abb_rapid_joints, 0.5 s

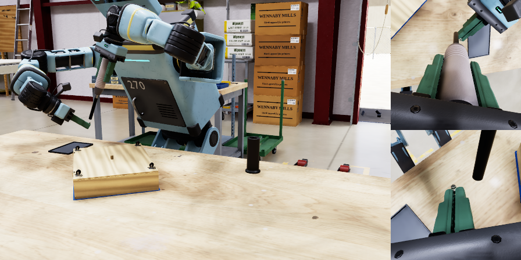R joints 117 20 -106 82 144 -83 71, 401 -21 871, -74 33 -59, 37 93 6, 2. L joints 128 33 -70 129 99 -89 98, 372 55 1047, 18 -29 -94, -3 -96 29, 33. Torso joints 372. Base. Camera 1254 1145 1168, -77 -60 -22, -61 79 -1
T_ROB_R: MoveAbsJ [117.2,19.7,-105.6,82.2,144.5,-83.0,70.6], vmax, fine, tool0;
T_ROB_R: g_MoveTo 1.6;
T_ROB_L: MoveAbsJ [128.3,33.4,-69.9,129.5,98.9,-88.6,98.5], vmax, fine, tool0;
T_ROB_L: g_MoveTo 33.2;
Set_torso [372.1];
Set_base [0.0,0.0,0.0];

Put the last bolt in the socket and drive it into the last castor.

T_ROB_R: MoveAbsJ [116.5,21.7,-103.3,85.0,141.6,-76.6,90.3], vmax, fine, tool0;
T_ROB_R: g_MoveTo 0.1;
T_ROB_L: MoveAbsJ [127.9,33.6,-70.1,129.7,98.5,-88.4,98.4], vmax, fine, tool0;
T_ROB_L: g_MoveTo 0.6;
Set_torso [375.2];
